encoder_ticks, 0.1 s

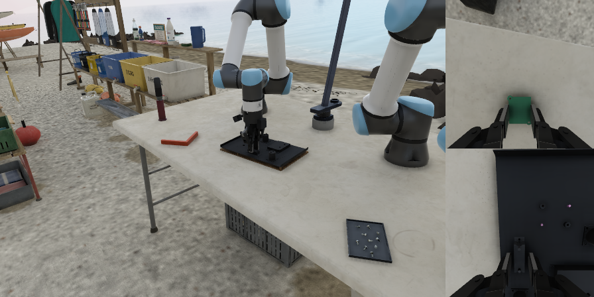R joints 33 24 108 133 89 115, 456 5 51, 1 2 -100, -99 -15 -1, 27. L joints -50 27 105 133 90 -129, 539 777 35, 0 0 -100, 98 18 0, 32. Camera 1263 898 590, -54 -73 -41, -79 61 -6
2429,2317,3281,3557,3065,3355,27,1485,2358,3248,3557,3073,582,32

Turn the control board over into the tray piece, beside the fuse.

2428,2287,3266,3517,3060,3342,47,1490,2326,3234,3491,3071,587,23
